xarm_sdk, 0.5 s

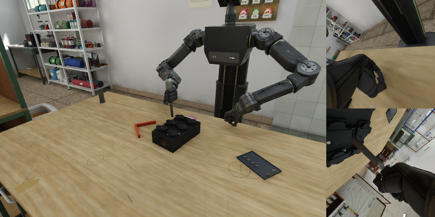R 649 -96 218, 97 -20 -17, 18 97 -14, 0, tips 30 53 87, 16 29 61, 4 26 63, -7 22 59, -17 23 59. L 376 166 24, 10 -3 -99, 56 83 3, 0, tips 14 -34 90, 16 -46 91, 6 -37 56, -9 -35 50, -18 -34 46. Base. Camera 1338 426 577, -72 -55 -42, -59 81 -5
right.set_servo_cartesian([649.1, -96.2, 217.9, -140.7, 77.6, -151.7])
right.set_gripper_position(0)
right.move_thumb(30.0, 53.1, 86.6)
right.move_index(16.4, 29.3, 60.9)
right.move_middle(4.1, 26.2, 62.7)
right.move_ring(-7.2, 21.9, 59.1)
right.move_little(-17.5, 22.7, 58.6)
left.set_servo_cartesian([376.0, 166.4, 23.5, 178.1, 6.0, 145.5])
left.set_gripper_position(0)
left.move_thumb(14.5, -33.6, 89.6)
left.move_index(15.7, -45.6, 90.8)
left.move_middle(5.6, -36.7, 56.2)
left.move_ring(-8.7, -35.1, 50.3)
left.move_little(-18.2, -33.9, 45.6)
base.move(0.0, 0.0, 0.0)

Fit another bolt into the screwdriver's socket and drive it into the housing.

right.set_servo_cartesian([609.4, -22.7, 219.1, -167.9, 69.2, -169.4])
right.move_thumb(28.1, 56.1, 84.9)
right.move_index(16.3, 36.3, 43.9)
right.move_middle(4.1, 38.2, 45.7)
right.move_ring(-9.0, 36.7, 43.7)
right.move_little(-18.5, 34.7, 37.6)
left.set_servo_cartesian([380.1, 159.1, 22.8, 178.6, 31.8, 162.5])
left.move_thumb(14.6, -35.3, 88.8)
left.move_index(16.3, -42.8, 89.4)
left.move_middle(5.5, -36.6, 55.8)
left.move_ring(-8.7, -35.1, 50.4)
left.move_little(-17.5, -33.7, 44.8)
base.move(0.0, 0.1, 0.0)
